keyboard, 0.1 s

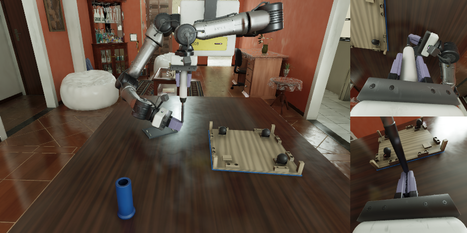R 19 382 809, 91 34 -22, -23 0 -97, 2. L 34 198 805, -1 100 -3, -99 0 13, 30. Base. Camera 466, 0 39 92, 100 -1 0

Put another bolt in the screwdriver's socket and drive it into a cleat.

R> q1 x1 L> x29
